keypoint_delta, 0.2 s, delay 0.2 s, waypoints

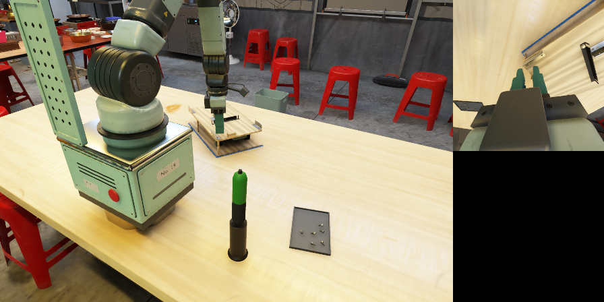R -27 472 941, 3 100 -4, 0 4 100, 20. Camera 579, 0 51 86, 100 1 0

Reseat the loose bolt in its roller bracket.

R502514500503500500497500500
